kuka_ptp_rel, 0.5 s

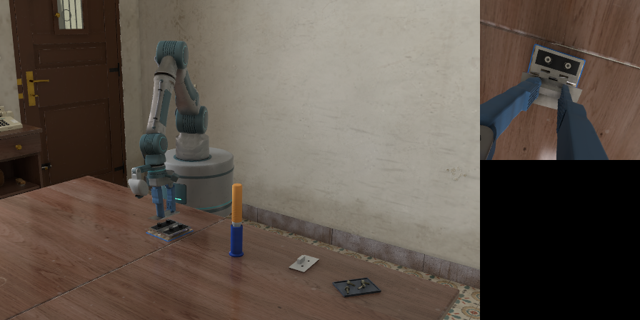R joints -26 37 108 13 31 109, 504 266 831, 2 14 -99, 100 -6 1, 34. Torso joints 142. Base. Camera 1737 1486 1505, -78 -56 -27, -59 81 1

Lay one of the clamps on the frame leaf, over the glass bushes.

PTP_REL {A1 0.00, A2 0.66, A3 0.10, A4 0.37, A5 -0.57, A6 -0.78}
GRIP(24.3)
